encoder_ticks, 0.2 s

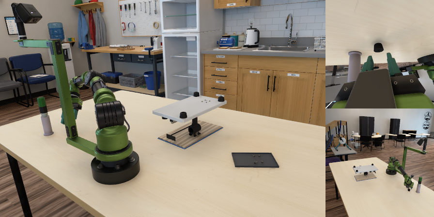R joints -59 74 32 37 -49 129 1, 101 491 813, -56 -33 -76, 50 -86 0, 41. Camera -481 -666 1258, 71 63 -32, 65 -76 -6
1378,2890,2413,2466,1487,3511,2058,41

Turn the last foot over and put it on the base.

1381,2899,2415,2466,1493,3490,2069,41
